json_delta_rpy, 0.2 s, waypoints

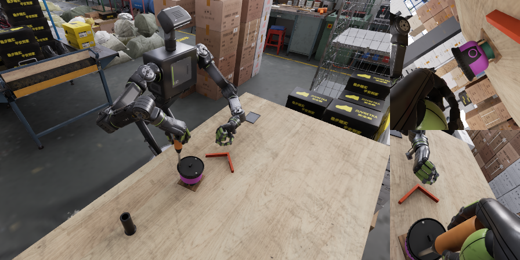R 448 -377 274, 1 3 -100, 65 76 3, 28, tips 14 24 124, 23 67 125, 6 67 125, -10 43 56, -21 41 51. L 539 -148 140, 70 -70 -14, 71 70 -2, 0, tips 18 -39 105, 19 -51 107, 7 -45 64, -10 -42 57, -22 -41 52. Base. Camera 950 -818 884, -52 57 -64, 74 67 -1

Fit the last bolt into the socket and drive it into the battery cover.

{"right": {"position": {"x": -0.5, "y": 1.3, "z": 1.1}, "rotation": {"roll": 0.0, "pitch": -0.1, "yaw": 0.0}, "grip": 0.14, "thumb": {"thumb_x": 2.5, "thumb_y": 21.1, "thumb_z": -6.0}, "index": {"index_x": -2.1, "index_y": -11.8, "index_z": -3.9}, "middle": {"middle_x": 0.0, "middle_y": -9.2, "middle_z": -3.4}, "ring": {"ring_x": -0.1, "ring_y": 0.1, "ring_z": -0.2}, "little": {"little_x": 0.5, "little_y": -0.8, "little_z": 0.6}}, "left": {"position": {"x": 0.2, "y": 0.6, "z": 0.8}, "rotation": {"roll": -0.1, "pitch": 0.3, "yaw": -0.3}, "thumb": {"thumb_x": 1.2, "thumb_y": -1.9, "thumb_z": -1.2}, "index": {"index_x": 0.1, "index_y": 2.0, "index_z": -1.3}, "middle": {"middle_x": 0.0, "middle_y": -0.1, "middle_z": 0.0}, "ring": {"ring_x": -0.1, "ring_y": -0.2, "ring_z": -0.2}, "little": {"little_x": 0.3, "little_y": 0.0, "little_z": -0.1}}, "base": {"forward": 0.0, "left": -0.3, "turn_left": 0.0}}
